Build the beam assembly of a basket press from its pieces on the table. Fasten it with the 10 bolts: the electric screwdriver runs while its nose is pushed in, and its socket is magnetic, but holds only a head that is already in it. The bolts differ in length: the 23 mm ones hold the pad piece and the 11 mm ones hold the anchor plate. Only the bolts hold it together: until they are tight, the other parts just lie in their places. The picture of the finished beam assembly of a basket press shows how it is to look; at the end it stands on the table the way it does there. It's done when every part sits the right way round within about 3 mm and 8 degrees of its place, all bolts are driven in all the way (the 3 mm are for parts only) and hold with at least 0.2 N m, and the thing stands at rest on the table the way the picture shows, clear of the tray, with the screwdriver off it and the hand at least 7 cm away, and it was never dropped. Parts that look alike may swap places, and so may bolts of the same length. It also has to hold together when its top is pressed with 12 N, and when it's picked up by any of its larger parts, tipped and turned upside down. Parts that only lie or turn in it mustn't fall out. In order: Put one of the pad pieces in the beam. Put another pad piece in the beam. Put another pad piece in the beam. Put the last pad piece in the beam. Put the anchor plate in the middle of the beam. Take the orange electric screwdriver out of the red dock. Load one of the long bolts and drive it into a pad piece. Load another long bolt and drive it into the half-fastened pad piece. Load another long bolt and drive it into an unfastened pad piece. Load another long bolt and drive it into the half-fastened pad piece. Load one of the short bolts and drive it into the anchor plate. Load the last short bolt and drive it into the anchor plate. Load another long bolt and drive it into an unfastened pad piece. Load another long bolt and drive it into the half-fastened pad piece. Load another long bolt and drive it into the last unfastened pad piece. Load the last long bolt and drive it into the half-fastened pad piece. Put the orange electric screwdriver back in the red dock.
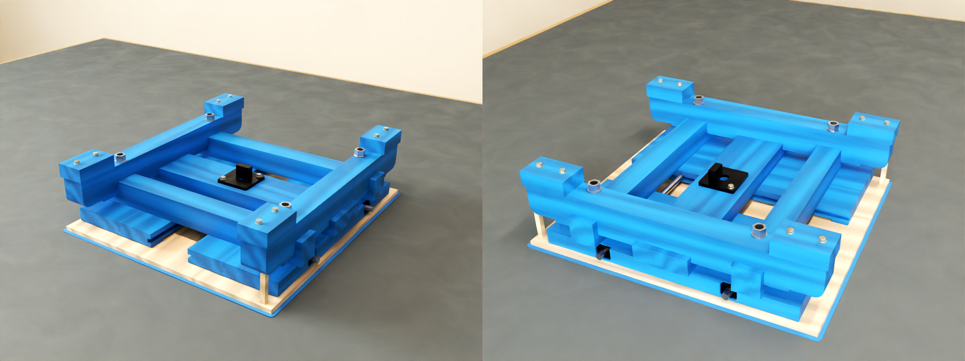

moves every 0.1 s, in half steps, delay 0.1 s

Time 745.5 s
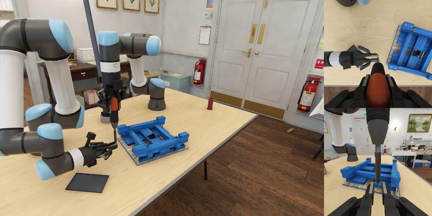C523 R449635447567510573573501432016 L452590449502600498568500573036

R479496478 L501476502
R472494468 L505462507
R465494461 L512452521
R464496464 L520448538
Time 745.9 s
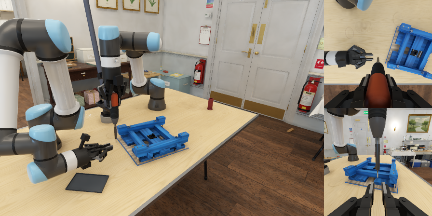C523 R444633441568510573573500432016 L453583452502600498568500573036

R468498469 L532450554
R477498476 L542460570
R486498486 L547468579
R493498492 L551476584
